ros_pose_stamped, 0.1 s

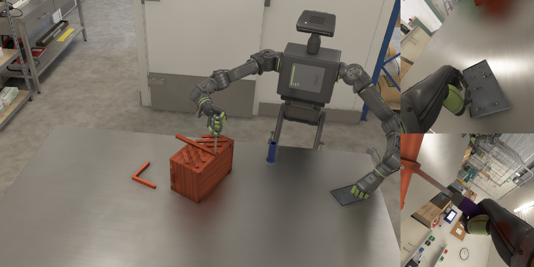R 746 -284 1117, 97 17 -17, -19 97 -13, 0, tips 35 64 103, 20 36 70, 6 35 69, -9 32 65, -21 38 55. L 535 343 784, -7 -8 -99, -75 66 0, 0, tips 18 -36 106, 19 -59 108, 6 -43 74, -10 -40 66, -22 -39 60. Base. Camera 1996 96 2090, -76 -27 -60, -34 94 1
right_pose: {position: {x: 0.7459, y: -0.2838, z: 1.1169}, orientation: {x: -0.115, y: 0.756, z: 0.012, w: 0.644}}
right_gripper: {position: 0.0000}
right_thumb: {thumb_x: 0.0354, thumb_y: 0.0635, thumb_z: 0.1026}
right_index: {index_x: 0.0197, index_y: 0.0362, index_z: 0.0697}
right_middle: {middle_x: 0.0056, middle_y: 0.0351, middle_z: 0.0692}
right_ring: {ring_x: -0.0090, ring_y: 0.0319, ring_z: 0.0646}
right_little: {little_x: -0.0208, little_y: 0.0379, little_z: 0.0545}
left_pose: {position: {x: 0.5352, y: 0.3429, z: 0.7837}, orientation: {x: 0.409, y: -0.911, z: 0.022, w: 0.048}}
left_gripper: {position: 0.0003}
left_thumb: {thumb_x: 0.0177, thumb_y: -0.0357, thumb_z: 0.1062}
left_index: {index_x: 0.0185, index_y: -0.0586, index_z: 0.1080}
left_middle: {middle_x: 0.0061, middle_y: -0.0432, middle_z: 0.0739}
left_ring: {ring_x: -0.0103, ring_y: -0.0400, ring_z: 0.0658}
left_little: {little_x: -0.0215, little_y: -0.0393, little_z: 0.0596}
base: {forward: 0.0000, left: 0.0000, turn_left: 0.000}

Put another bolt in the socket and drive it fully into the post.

right_pose: {position: {x: 0.7466, y: -0.2842, z: 1.1107}, orientation: {x: -0.114, y: 0.754, z: 0.012, w: 0.646}}
right_thumb: {thumb_x: 0.0344, thumb_y: 0.0652, thumb_z: 0.1023}
right_index: {index_x: 0.0213, index_y: 0.0443, index_z: 0.0574}
right_middle: {middle_x: 0.0058, middle_y: 0.0440, middle_z: 0.0582}
right_ring: {ring_x: -0.0103, ring_y: 0.0427, ring_z: 0.0522}
right_little: {little_x: -0.0198, little_y: 0.0381, little_z: 0.0545}
left_pose: {position: {x: 0.5355, y: 0.3427, z: 0.7835}, orientation: {x: 0.409, y: -0.911, z: 0.022, w: 0.048}}
left_gripper: {position: 0.0000}
left_thumb: {thumb_x: 0.0178, thumb_y: -0.0356, thumb_z: 0.1062}
left_middle: {middle_x: 0.0060, middle_y: -0.0433, middle_z: 0.0741}
left_ring: {ring_x: -0.0103, ring_y: -0.0400, ring_z: 0.0659}
left_little: {little_x: -0.0212, little_y: -0.0394, little_z: 0.0595}
